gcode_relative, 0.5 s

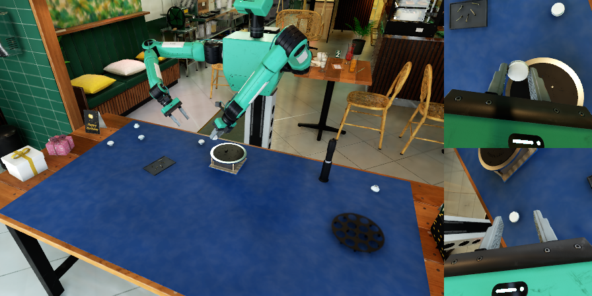R 394 -295 171, 0 68 -73, 85 -39 -36, 52. L 468 -63 168, 1 -54 -84, -88 40 -27, 36. Base. Camera 1598 478 915, -76 -34 -55, -40 91 0

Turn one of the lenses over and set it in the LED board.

T1 G91 G1 X-10.7 Y0.1 Z-2.4 A-6.1 B-3.4 C4.6 S51.7
T2 G91 G1 X0.0 Y16.1 Z-6.2 A7.1 B-0.9 C-2.0 S0.4
